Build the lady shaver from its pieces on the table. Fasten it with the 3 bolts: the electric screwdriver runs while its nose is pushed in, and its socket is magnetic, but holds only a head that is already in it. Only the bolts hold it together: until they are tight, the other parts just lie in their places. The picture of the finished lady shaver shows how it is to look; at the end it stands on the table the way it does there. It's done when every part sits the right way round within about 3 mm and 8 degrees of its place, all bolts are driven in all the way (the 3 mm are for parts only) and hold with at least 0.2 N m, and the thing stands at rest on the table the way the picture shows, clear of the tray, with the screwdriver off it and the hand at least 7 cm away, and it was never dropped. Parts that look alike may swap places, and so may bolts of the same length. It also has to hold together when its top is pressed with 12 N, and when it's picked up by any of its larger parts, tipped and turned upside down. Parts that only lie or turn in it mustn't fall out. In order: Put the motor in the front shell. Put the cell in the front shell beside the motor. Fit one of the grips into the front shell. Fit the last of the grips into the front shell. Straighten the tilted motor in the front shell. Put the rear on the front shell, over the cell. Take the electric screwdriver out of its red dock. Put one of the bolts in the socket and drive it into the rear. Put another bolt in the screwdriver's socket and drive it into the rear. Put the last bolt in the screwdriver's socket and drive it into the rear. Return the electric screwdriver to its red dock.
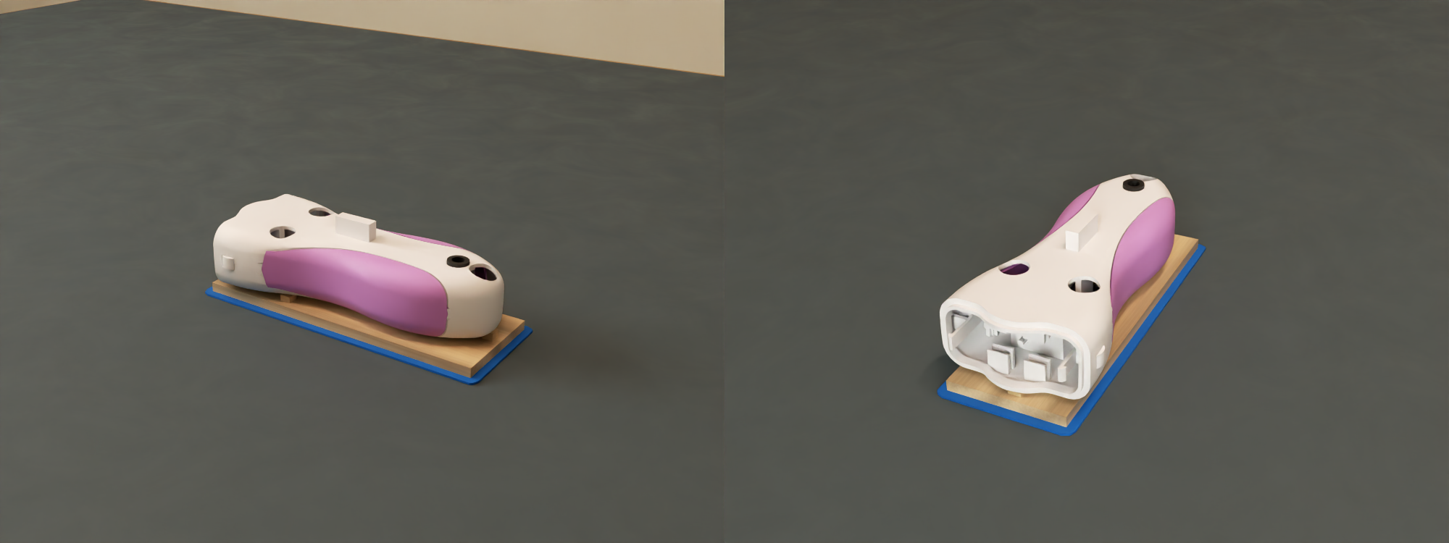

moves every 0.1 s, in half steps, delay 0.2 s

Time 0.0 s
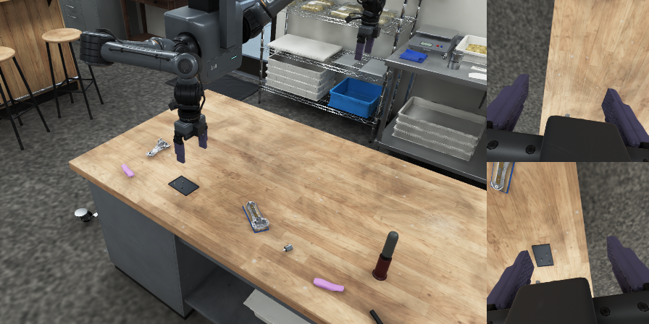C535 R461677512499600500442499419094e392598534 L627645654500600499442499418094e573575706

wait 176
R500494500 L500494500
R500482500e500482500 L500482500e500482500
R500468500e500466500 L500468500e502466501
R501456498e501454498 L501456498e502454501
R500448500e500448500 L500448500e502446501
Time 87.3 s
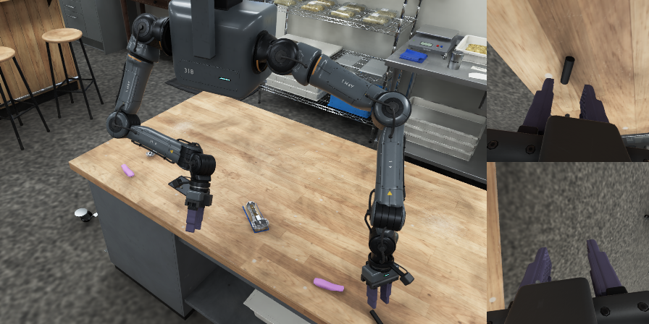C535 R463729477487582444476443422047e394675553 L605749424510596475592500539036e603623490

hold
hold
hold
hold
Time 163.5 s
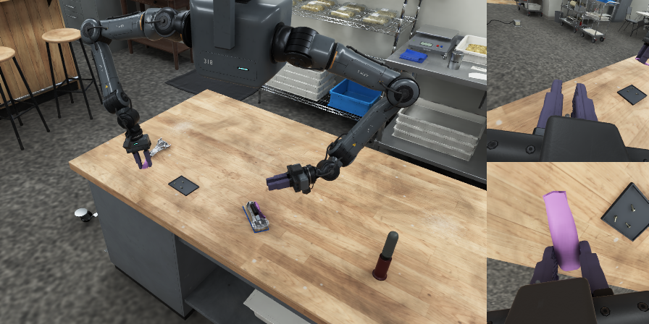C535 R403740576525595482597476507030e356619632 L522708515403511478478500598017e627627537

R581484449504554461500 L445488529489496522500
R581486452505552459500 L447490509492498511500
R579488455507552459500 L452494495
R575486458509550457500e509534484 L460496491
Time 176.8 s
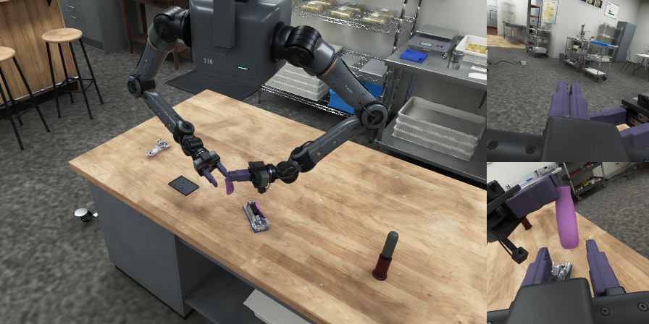C535 R484718529558516420419520444045e393671629 L490703515405490470470498595004e613656551

R500500500500500500540 L514532443553482471500
R506500499503490500540 L519536460553478471500
R514500498504476498540e469494461 L526538474551474470500e511482478
R521500495506458502540 L528538488548470471500
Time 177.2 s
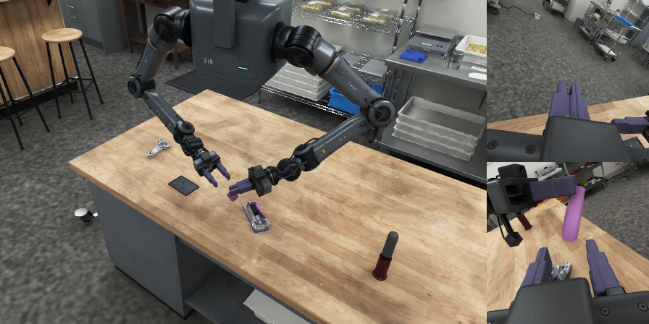C535 R485718529558515420419520444045e393671629 L492709501409521463458471586004e616651546

R523502495510444507538 L532538501547468469500
R523504499511438515500 L536542518544464470500
R522506501509438526500 L541544529541462470500
R522506501508442537500 L543546546538458471500
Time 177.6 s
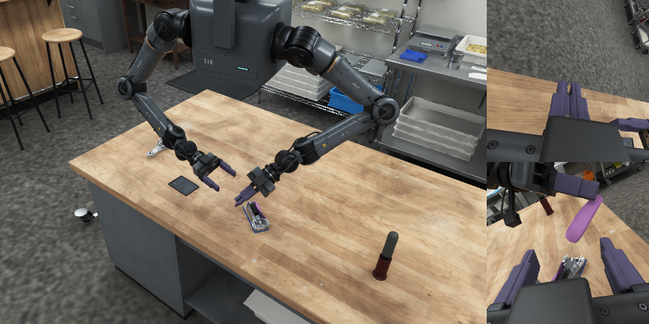C535 R489719529579520441438522425085e385669616 L498717498427555459433454559004e618648543

R518510498505446545500 L542546557534456470500
R513510499503452551500 L537546561529460474500
R507512497499458556500 L529548553520468482500
R505512493495464558500 L522552535510480493500
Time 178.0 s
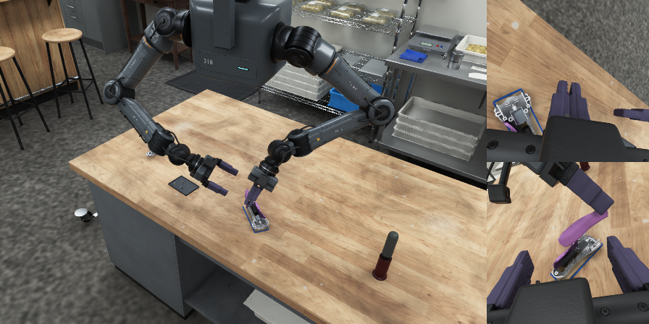C535 R494720529587544480471514405094e381665592 L508727507455580460411460521004e615653551

R504512491491470560500e546464381 L513554519502490501500
R507524490490476552500 L508554506498496506500
R510546493492484536500 L502554501497500510500
R513552499496492519500 L499546502497502510500
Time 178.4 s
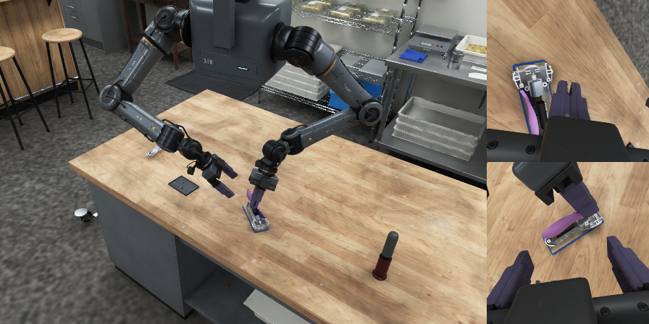C535 R495723528563577499494504400094e387658566 L513739516467586461406465501004e611658561

R512542501 L499534504499500509500
R507526497 L499520502498500506500
R504510498
hold
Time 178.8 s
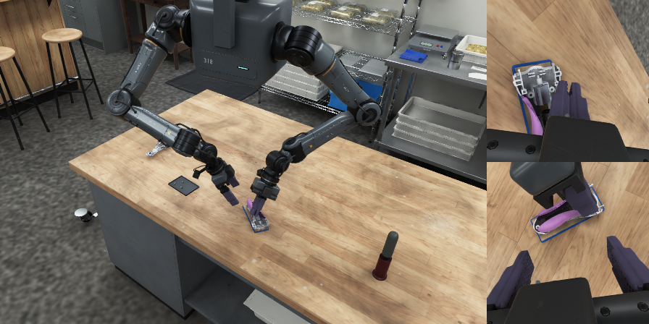C535 R498733527549587500501500400094e396659559 L513749516461583460409458502004e609659562

hold
hold
hold
hold
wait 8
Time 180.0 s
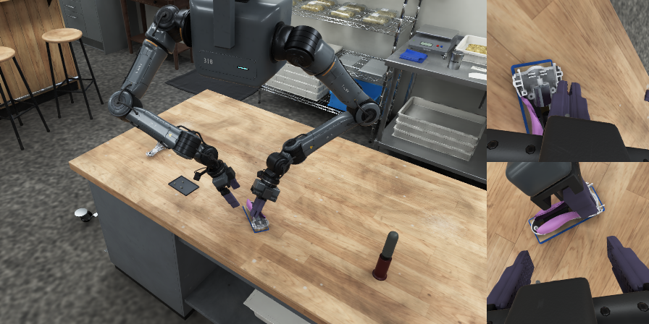C535 R498735527549587500501499400094e397659559 L513750516460582459409458502004e609660562

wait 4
L500502500
L501506498500498497500
L500512497500496493500
L498514499
L498514499
L502512497e499504492
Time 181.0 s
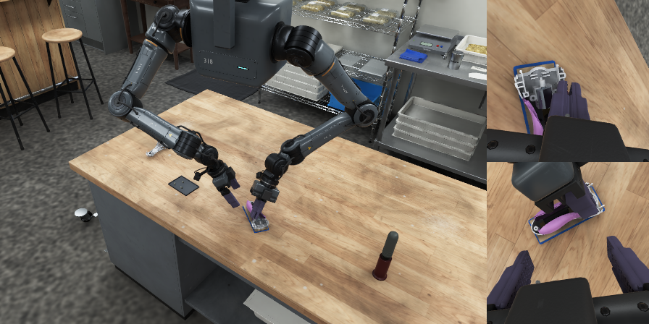C535 R498735527549587500501499400094e397659559 L513752516464583459408460501004e608661563

L501510498
L498506499502500497500
L498504499502500494500
L498502499501500491500
